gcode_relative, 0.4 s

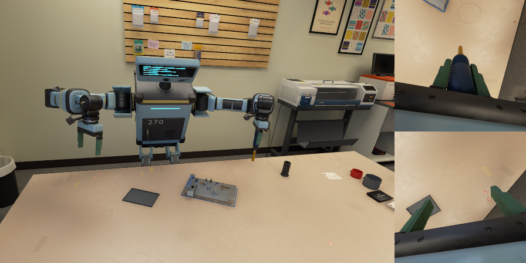R 454 -382 232, 12 -12 -98, -71 -70 0, 110. L 490 443 248, 0 -1 -100, -97 25 0, 34. Base. Camera 1467 -184 731, -89 27 -38, 26 96 7

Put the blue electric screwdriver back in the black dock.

T2 G91 G1 X-6.4 Y91.0 Z2.5 A-0.1 B0.0 C6.0 S0.1
